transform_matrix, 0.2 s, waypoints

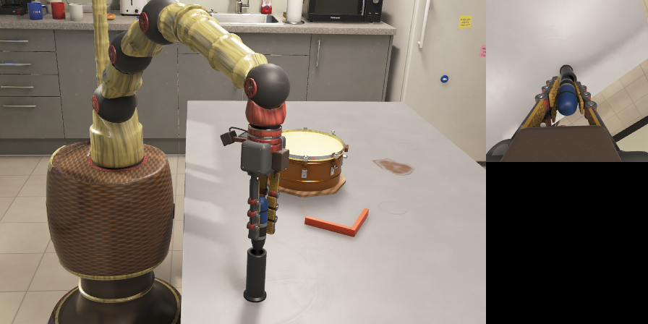R 394 -679 159, -2 -7 -100, -58 -81 7, 30. Base. Camera 264 -1623 694, 9 92 -39, 100 -8 3
matrix: 0.817 -0.576 -0.020 0.394 -0.576 -0.814 -0.075 -0.679 0.027 0.073 -0.997 0.159; gripper: 0.030
base: 0.000 0.000 0.000

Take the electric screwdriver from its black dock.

matrix: 0.817 -0.576 -0.018 0.393 -0.576 -0.814 -0.076 -0.679 0.030 0.073 -0.997 0.159; gripper: 0.000
